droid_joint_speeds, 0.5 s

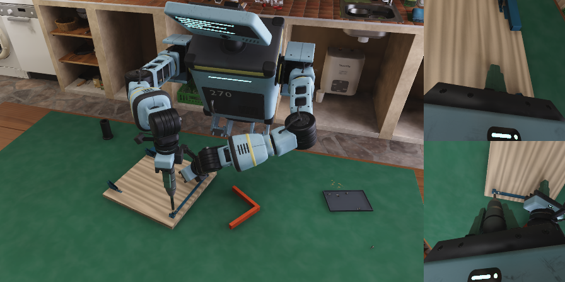R joints 128 7 -88 51 -88 98 -56, 646 -76 184, 0 -4 -100, -98 -17 0, 35. L joints 114 12 -103 81 -55 52 -69, 460 -99 29, -33 -58 -74, -86 50 0, 0. Torso joints 343. Base. Camera 1317 261 889, -76 -23 -60, -27 96 -1

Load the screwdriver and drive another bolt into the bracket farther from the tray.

[0.01, 0.00, 0.00, 0.00, 0.00, 0.01, 0.00, 0.77, 0.00, 0.00, 0.00, 0.00, 0.00, 0.00, 0.00, 1.00, 0.000, 0.000, 0.000, 0.000]
